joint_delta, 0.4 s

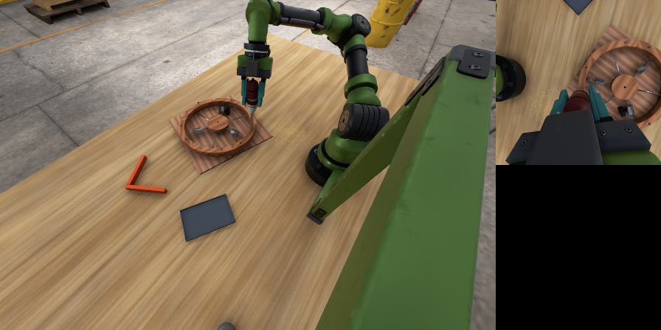R joints 63 76 111 116 -85 111 -92, 305 55 175, -17 33 -93, 90 43 -1, 39. Camera 23 444 534, 34 -44 -83, -79 -61 0

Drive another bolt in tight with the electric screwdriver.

R502506493509495492504490
